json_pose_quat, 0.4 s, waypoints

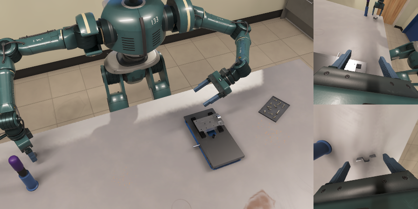R 305 -590 51, 0 1 -100, -94 -35 0, 98. L 389 176 182, 0 -87 -49, -100 0 0, 82. Base. Camera 1115 -304 1091, -62 23 -75, 36 93 0
{"right": {"position": [0.305, -0.590, 0.051], "rotation": [0.003, -0.823, 0.568, 0.002], "gripper": 0.098}, "left": {"position": [0.389, 0.176, 0.182], "rotation": [0.355, 0.612, -0.611, 0.357], "gripper": 0.082}, "base": [0.000, 0.000, 0.000]}

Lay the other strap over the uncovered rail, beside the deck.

{"right": {"position": [0.305, -0.589, 0.049], "rotation": [0.002, -0.822, 0.570, 0.001]}, "left": {"rotation": [0.355, 0.611, -0.611, 0.356]}}
